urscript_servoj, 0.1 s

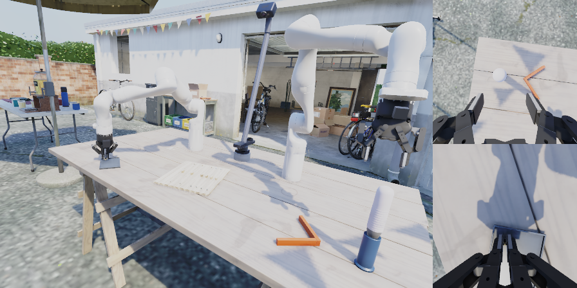R joints 21 67 65 83 -49 62 -62, 582 -509 32, -8 -25 -96, -95 32 0, 6. L joints -4 32 71 89 -50 75 -106, 460 672 297, 34 5 -94, 14 -99 0, 71. Camera 1170 656 466, -78 -57 -27, -60 80 6
servoj([0.3614, 1.1758, 1.1365, 1.4566, -0.8515, 1.0851, -1.0781]) # right
rq_move(236) # right
servoj([-0.0715, 0.5555, 1.2448, 1.5603, -0.8674, 1.3038, -1.8484]) # left
rq_move(44) # left

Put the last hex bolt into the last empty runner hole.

servoj([0.3596, 1.1762, 1.1292, 1.4599, -0.8547, 1.0785, -1.0677]) # right
rq_move(240) # right
